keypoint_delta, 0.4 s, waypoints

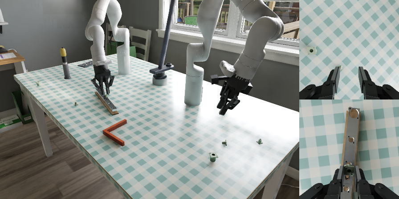R -247 502 1130, 14 96 -26, -83 -3 -55, 19. L 278 409 766, -28 95 14, 4 -13 99, 35. Camera 1339, 0 44 90, 100 1 0

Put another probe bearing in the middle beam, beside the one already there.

R500500500485499489516500510 L511569499581518467551505471
